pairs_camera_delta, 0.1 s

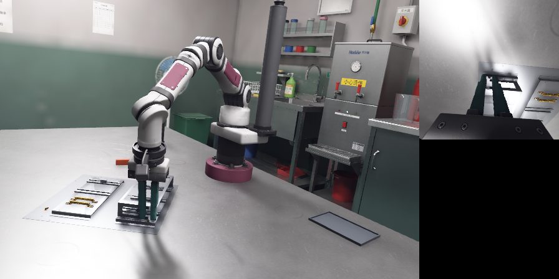R -141 170 737, -9 92 39, -99 -12 4, 13. Camera 376, 10 -97 -22

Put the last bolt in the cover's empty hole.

position x=-1 y=+0 z=-1 rotation rx=-2.8 ry=+7.6 rz=+1.6
